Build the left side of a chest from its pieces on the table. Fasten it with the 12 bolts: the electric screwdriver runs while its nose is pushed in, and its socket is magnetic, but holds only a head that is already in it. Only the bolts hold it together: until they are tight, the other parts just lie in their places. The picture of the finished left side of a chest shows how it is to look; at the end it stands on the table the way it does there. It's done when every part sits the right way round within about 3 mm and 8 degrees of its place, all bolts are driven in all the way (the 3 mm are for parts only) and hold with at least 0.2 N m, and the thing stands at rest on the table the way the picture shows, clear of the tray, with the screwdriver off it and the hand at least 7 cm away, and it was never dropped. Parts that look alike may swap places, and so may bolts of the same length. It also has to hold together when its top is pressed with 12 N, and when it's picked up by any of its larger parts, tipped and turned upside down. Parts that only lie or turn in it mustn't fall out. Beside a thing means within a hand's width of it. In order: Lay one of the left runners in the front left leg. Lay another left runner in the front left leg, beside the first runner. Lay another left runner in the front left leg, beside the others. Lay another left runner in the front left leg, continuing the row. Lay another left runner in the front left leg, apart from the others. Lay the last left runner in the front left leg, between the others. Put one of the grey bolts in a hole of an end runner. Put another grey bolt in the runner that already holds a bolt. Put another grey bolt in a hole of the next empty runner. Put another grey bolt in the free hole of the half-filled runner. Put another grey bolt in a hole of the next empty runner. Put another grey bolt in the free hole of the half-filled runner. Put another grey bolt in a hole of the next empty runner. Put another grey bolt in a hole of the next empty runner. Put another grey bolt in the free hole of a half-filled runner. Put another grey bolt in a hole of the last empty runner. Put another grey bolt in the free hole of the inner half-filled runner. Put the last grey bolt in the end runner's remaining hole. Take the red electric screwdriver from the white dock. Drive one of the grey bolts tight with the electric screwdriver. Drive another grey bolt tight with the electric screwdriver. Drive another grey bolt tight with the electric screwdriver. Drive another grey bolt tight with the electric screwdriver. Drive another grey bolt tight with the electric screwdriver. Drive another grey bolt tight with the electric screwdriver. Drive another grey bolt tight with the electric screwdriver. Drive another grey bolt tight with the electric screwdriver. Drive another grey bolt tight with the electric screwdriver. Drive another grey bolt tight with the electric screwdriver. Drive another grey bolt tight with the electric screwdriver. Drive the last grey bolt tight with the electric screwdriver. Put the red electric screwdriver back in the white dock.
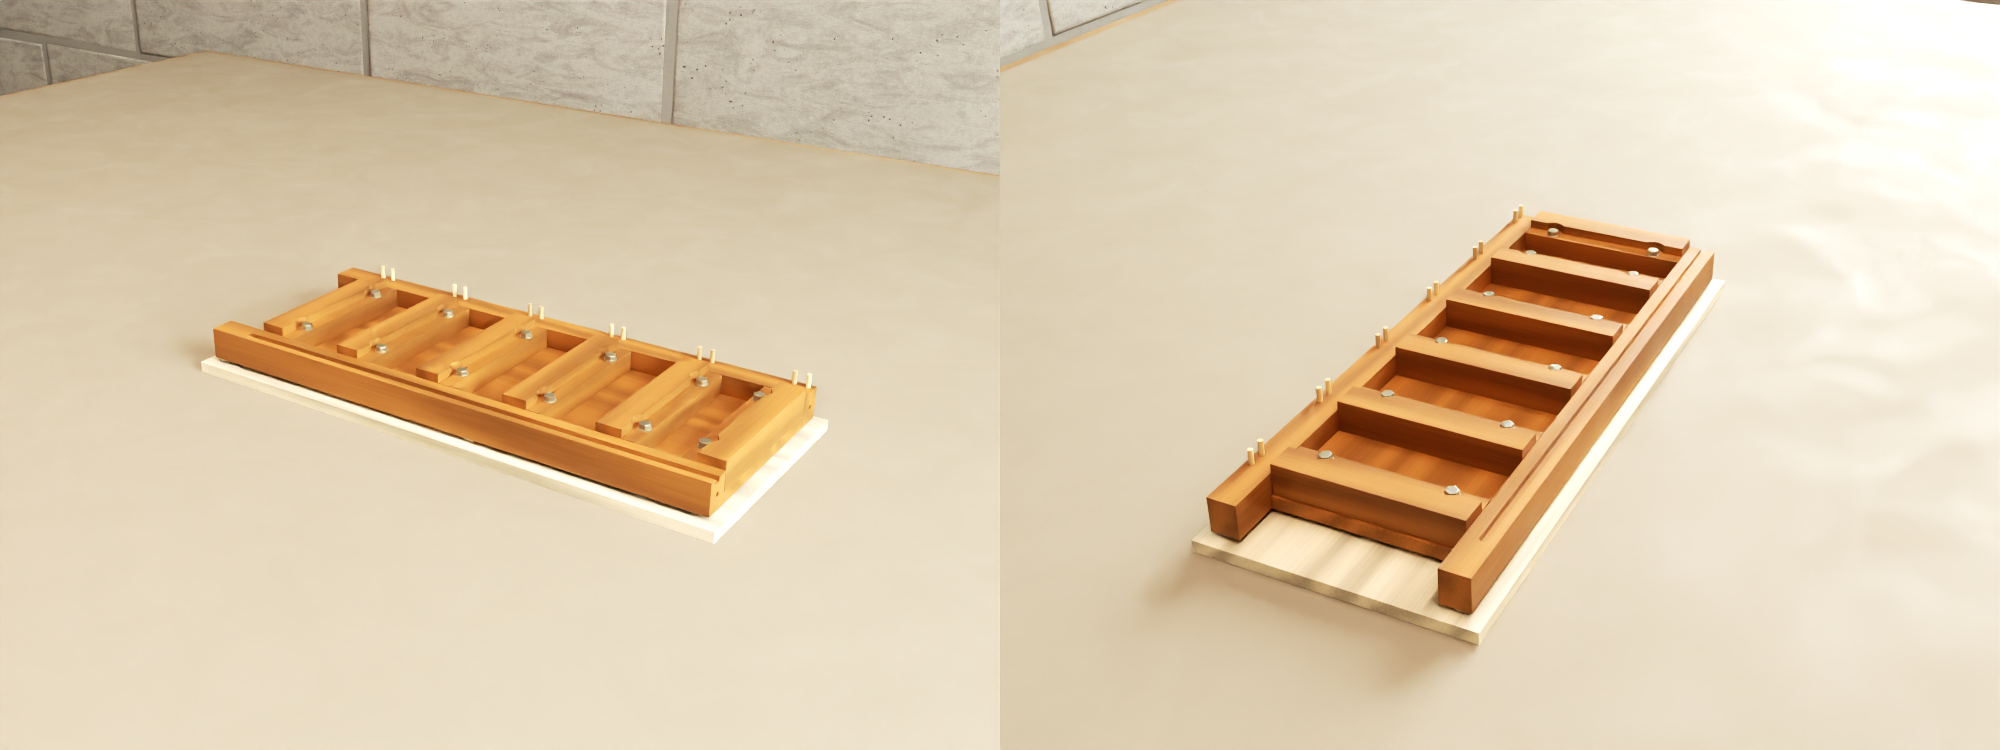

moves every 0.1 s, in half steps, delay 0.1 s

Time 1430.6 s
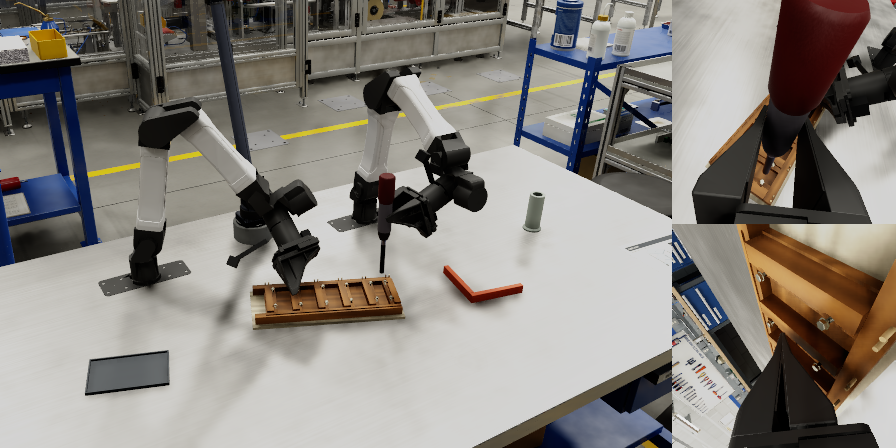C528 R482713552545563437474577558000 L529672565421538452444488582029

hold
hold
hold
hold
hold
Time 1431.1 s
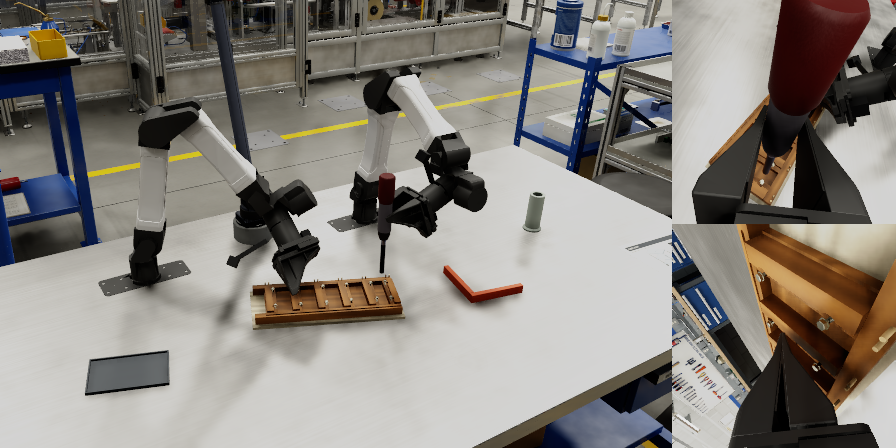C528 R482713552545563437474577558000 L529672565421538452444488582029

hold
hold
hold
hold
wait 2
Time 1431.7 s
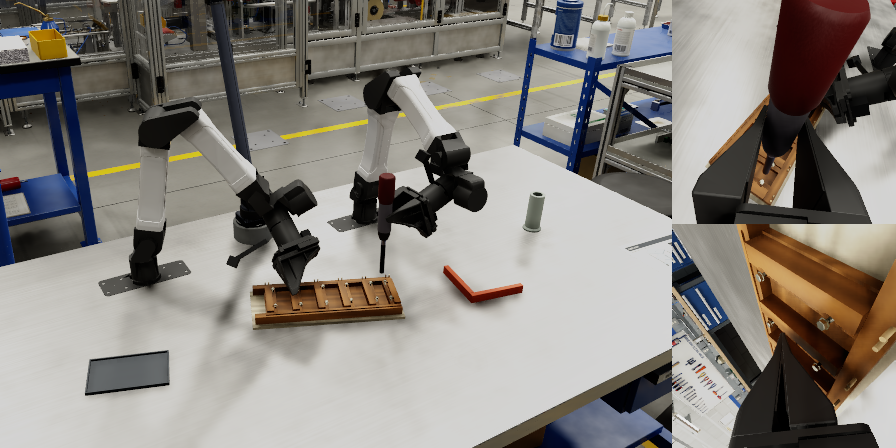C528 R482713552545563437474577558000 L529672565421538452444488582029

hold
L499474497
L504478497
L504482497490500506500
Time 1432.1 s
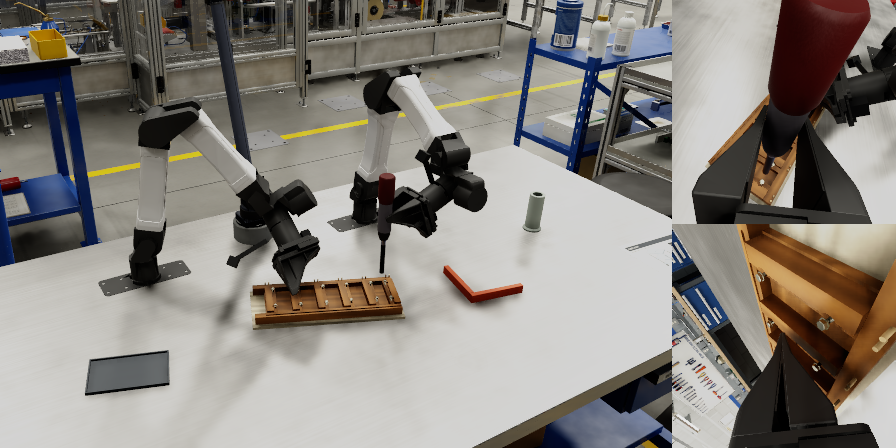C528 R482713552545563437474577558000 L529672565421538452444488582029

L505486498
L505488498490498506500
L508490498
L508492498492498507500
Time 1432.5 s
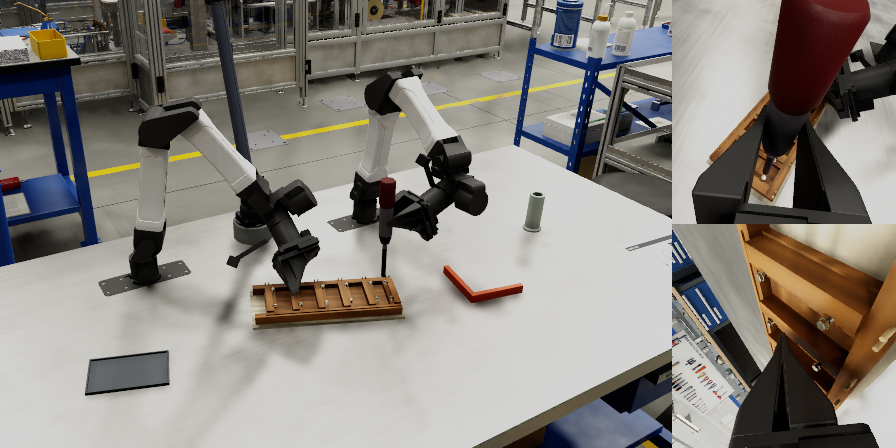C528 R482713552545563437474577558000 L530675565422539451444489582029

L506492497492498507500
L504490497
L502488497491500504500
L504486497
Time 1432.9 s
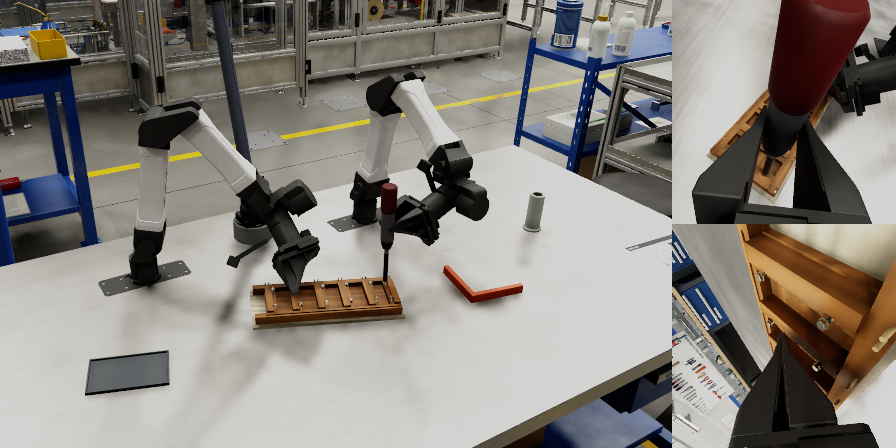C528 R482713552545563437474577558000 L531677565422540451443488581029

L506486497
L508484498493498505500
L509482496
L510484499
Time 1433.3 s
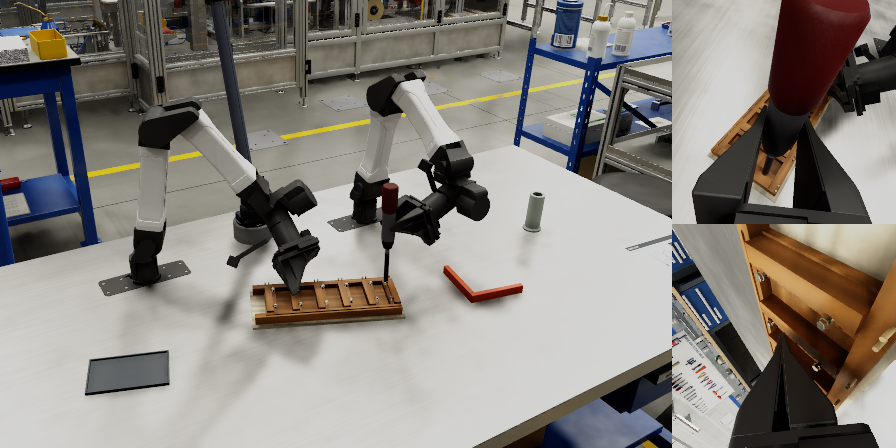C528 R482713552545563437474577558000 L532677566422539451443488581029

L507484499493500505500
L507482499
L505484498
L502482501
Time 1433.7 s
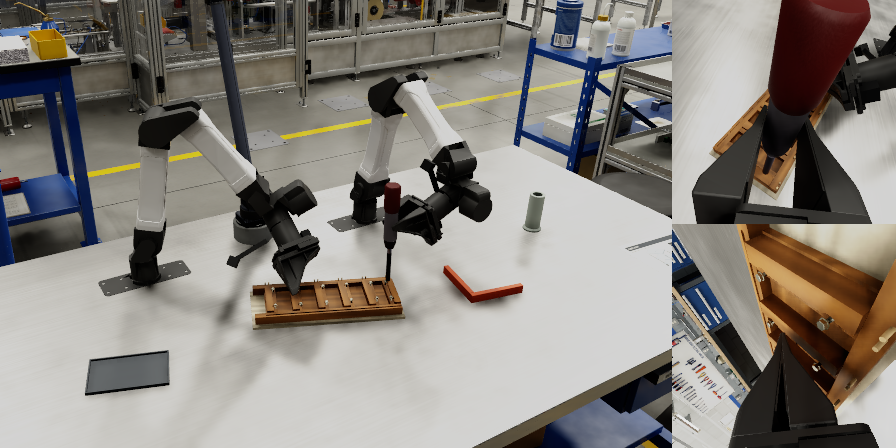C528 R482713552545563437474577558000 L533677566422539451443488581029

L496480500492500502500
L492480498
L494480499
L490480497
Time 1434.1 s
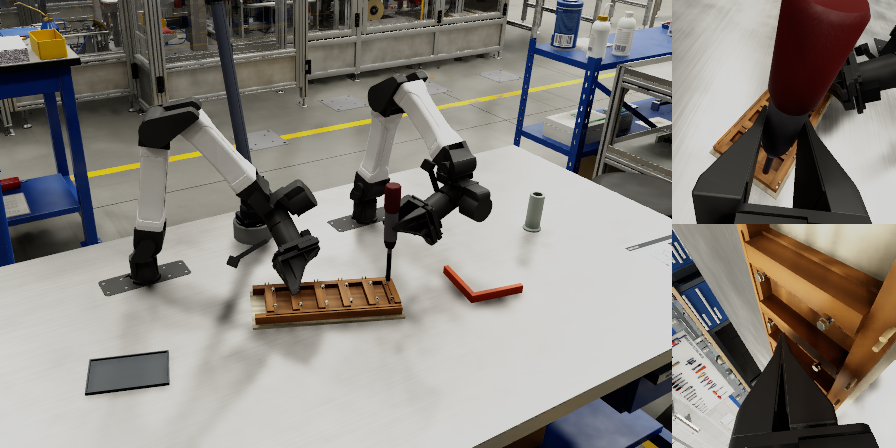C528 R482713552545563437474577558000 L532677566422539451443489581029

L489480496
L489482496
L491482495
L491484495495500502500
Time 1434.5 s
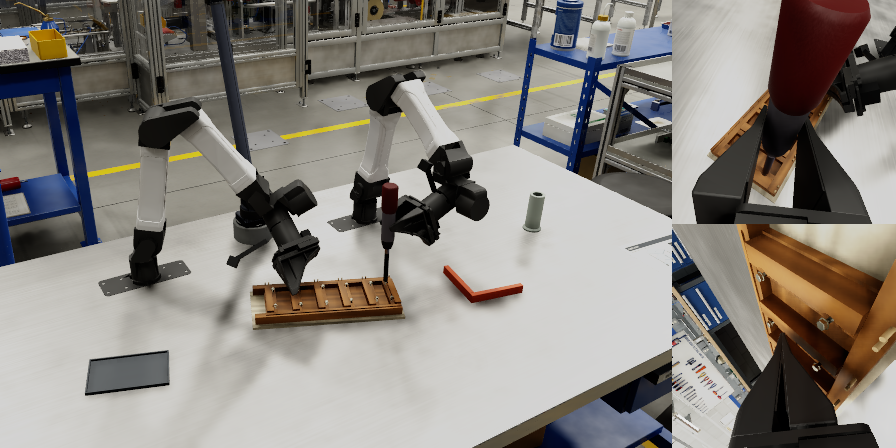C528 R482713552545563437474577558000 L531678566422539451443489581029

L490484497
L489486499495500502500
L492488498496500503500
L492490498
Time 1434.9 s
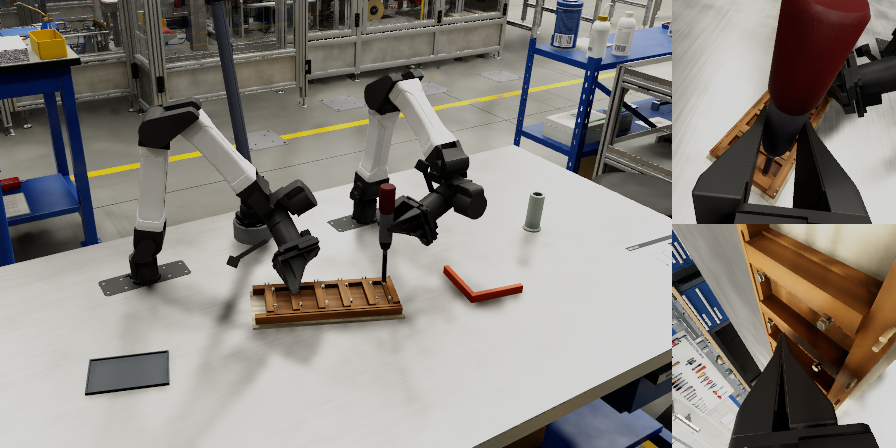C528 R482713552545563437474577558000 L530678565423540451443490581029

L493490496497500501500
hold
L498488499
hold
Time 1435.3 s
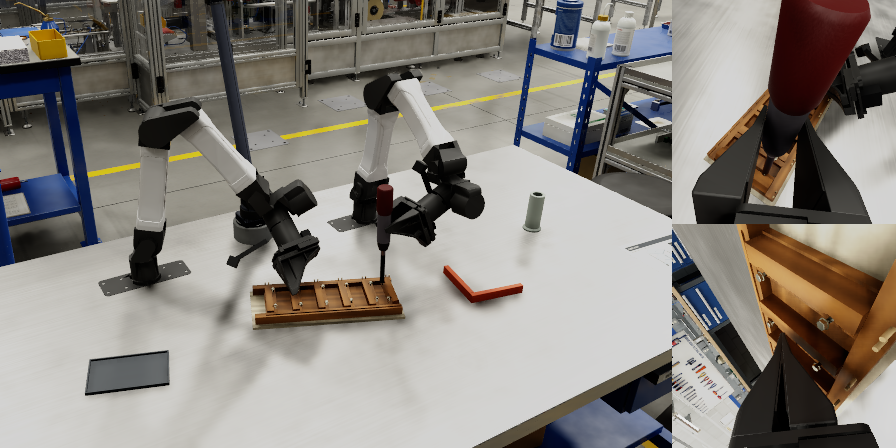C528 R482713552545563437474577558000 L529678565423541451443489581029

hold
hold
hold
hold
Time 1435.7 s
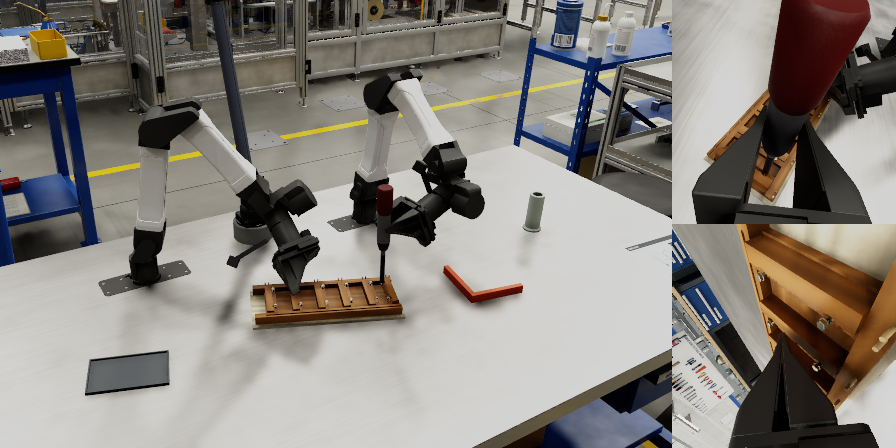C528 R482713552545563437474577558000 L529678565423540451443489581029

hold
hold
hold
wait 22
L501482498495500502500
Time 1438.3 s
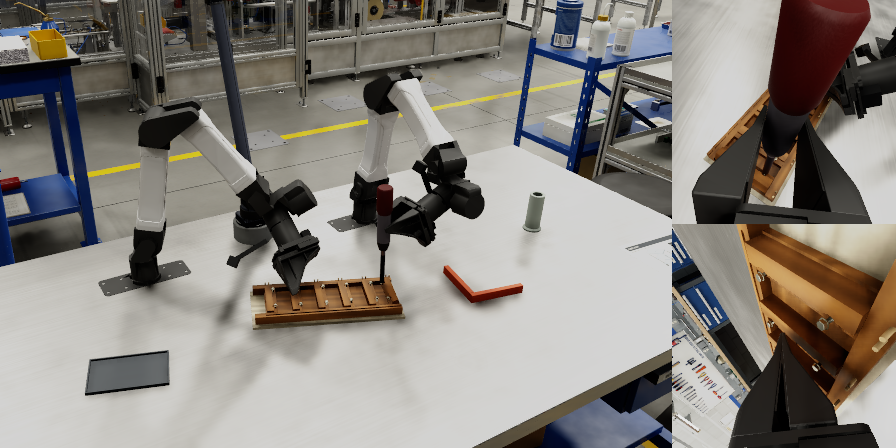C528 R482713552545563437474577558000 L529678565423540451443489581029

L502474497492500502500
L502464497491500504500
L503454495490500506500
L503444495487500507500
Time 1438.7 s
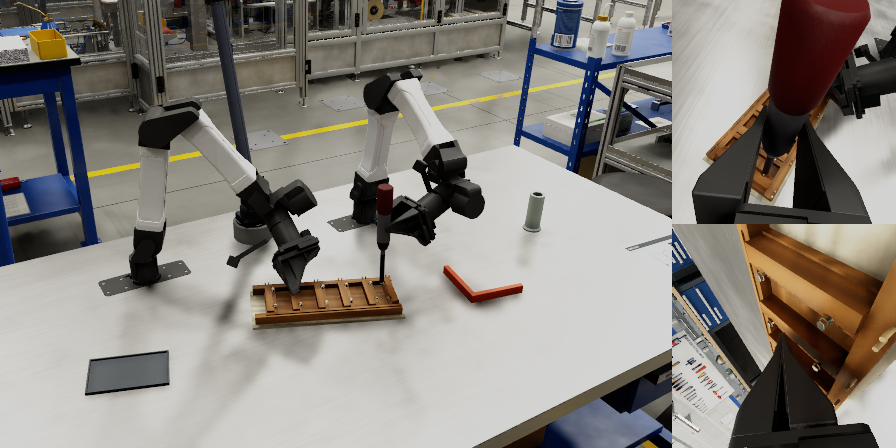C528 R482713552545563437474577558000 L529677565423540451443488581029

L503438495484500507500
L504434497
L504434497486500508500
L504444497
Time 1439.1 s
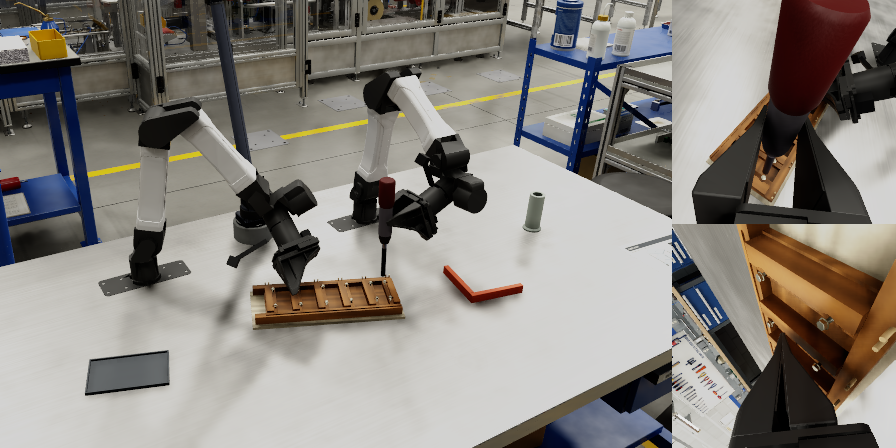C528 R482713552545563437474577558000 L530673565422540451443488581029

L504458497486500508500
L501470498
L501474498488500509500
L501474498
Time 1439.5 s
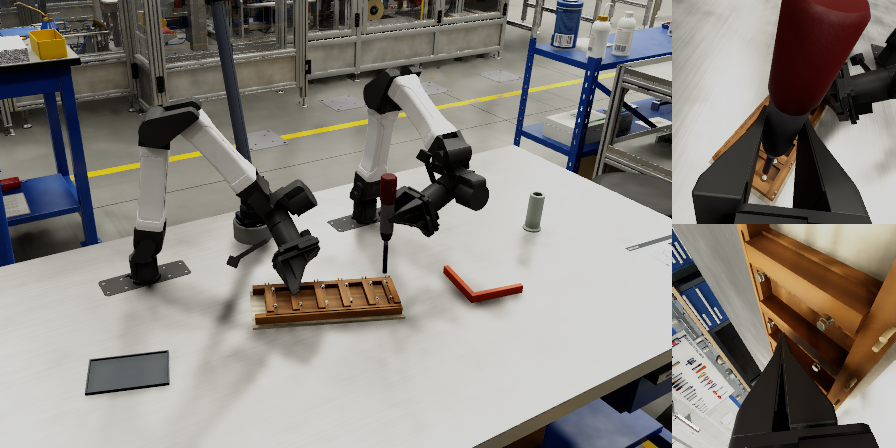C528 R482713552545563437474577558000 L531672565422540451443489581029

hold
hold
hold
hold
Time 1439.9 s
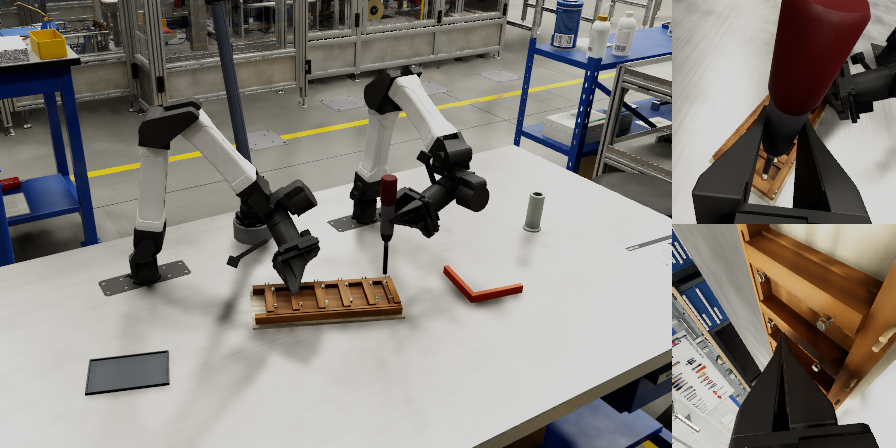C528 R482713552545563437474577558000 L531672565422540451443489581029

hold
hold
hold
hold
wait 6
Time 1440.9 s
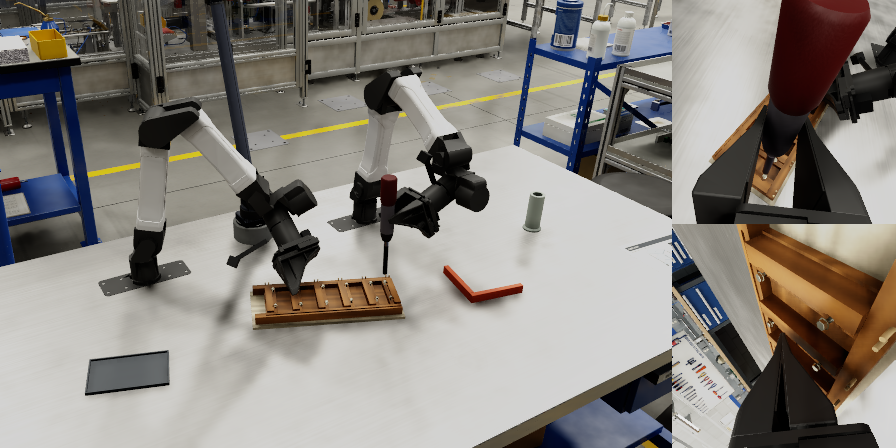C528 R482713552545563437474577558000 L531672565422540451443489581029

hold
hold
hold
hold
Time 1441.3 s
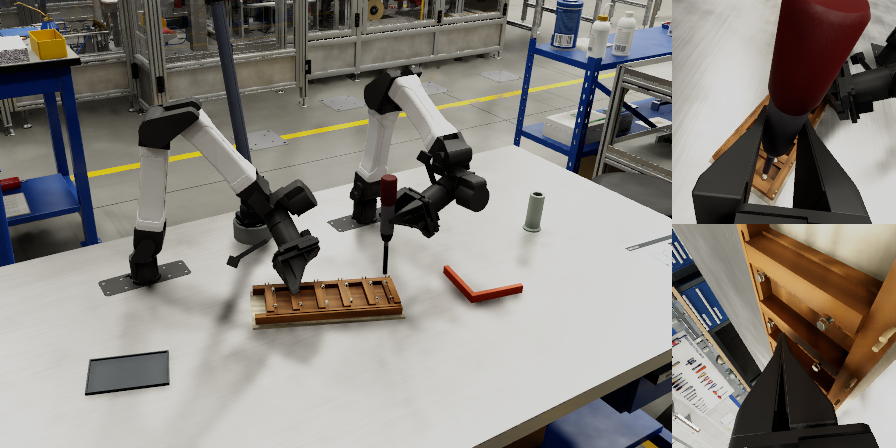C528 R482713552545563437474577558000 L531672565422540451443489581029

hold
hold
hold
hold
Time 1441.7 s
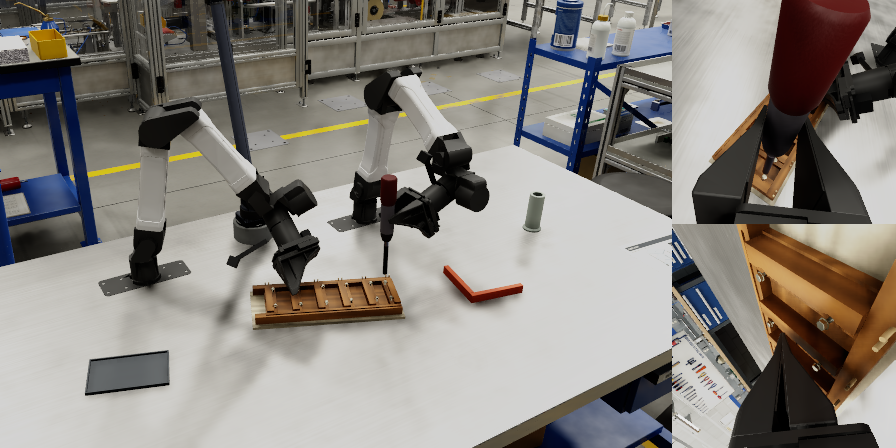C528 R482713552545563437474577558000 L531672565422540451443489581029

hold
hold
hold
hold
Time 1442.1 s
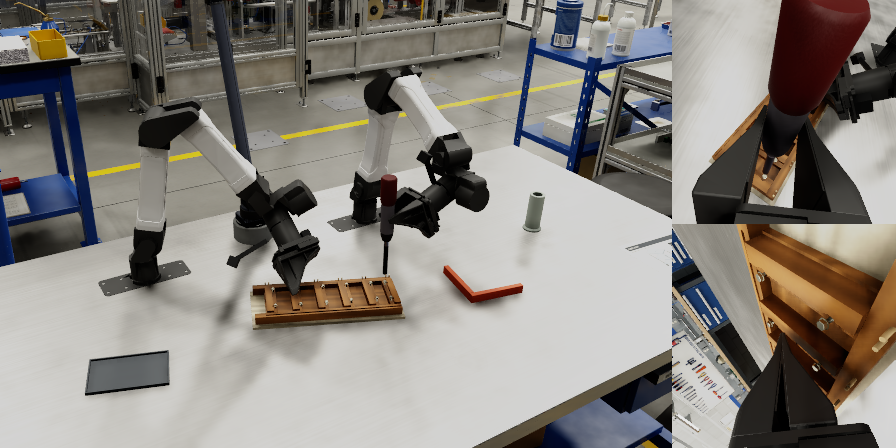C528 R482713552545563437474577558000 L531672565422540451443489581029

hold
hold
hold
hold
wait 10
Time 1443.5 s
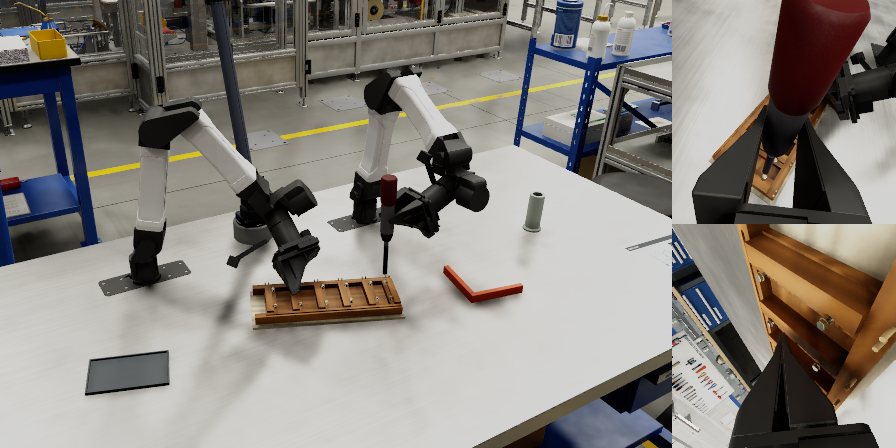C528 R482713552545563437474577558000 L531672565422540451443489581029

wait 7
L499470497
L499472497
L501476498
L501480498
L501484498
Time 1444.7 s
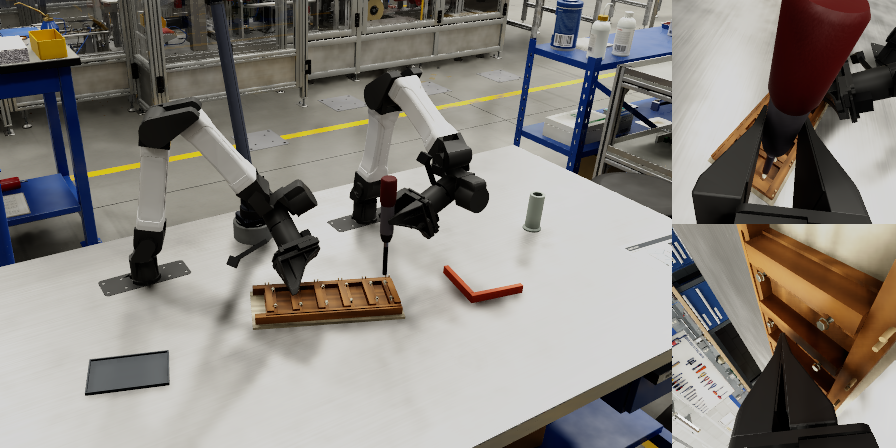C528 R482713552545563437474577558000 L531673565422540451443488581029

L499488497
L499488497
L502486497489500508500
L503484495
